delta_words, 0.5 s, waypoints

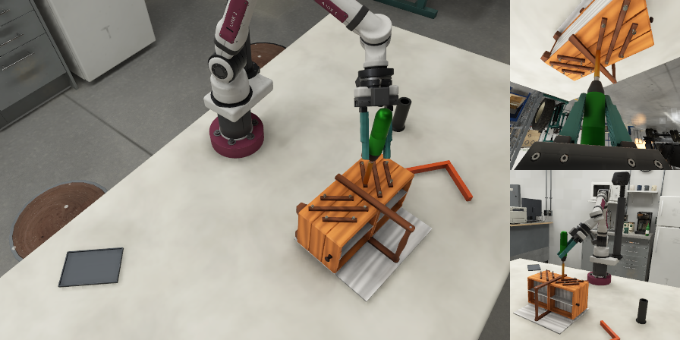R 217 640 550, 1 74 -67, 100 1 2, 32. Camera 921, -5 78 63, 100 6 0

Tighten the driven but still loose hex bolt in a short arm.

R up 4 tipaway 0 close 31
